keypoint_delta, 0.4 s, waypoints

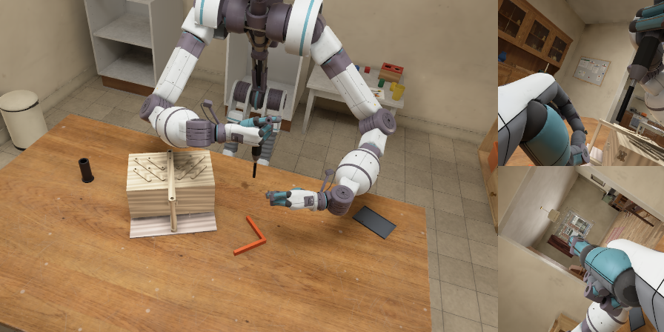R 146 715 1052, 78 -5 62, 62 -1 -79, 0, tips 84 118 99, 32 46 76, 7 44 71. L 147 960 957, -86 35 38, 51 46 73, 0, tips 24 -50 133, 28 -65 135, 9 -56 79. Base. Camera 1150, 6 65 75, 100 -8 0

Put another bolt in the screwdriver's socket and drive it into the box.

R592479456479503520483503524t500500500i500502499m500503497 L526511500479444493483445479t501496498i500502499m500500500 B500500500
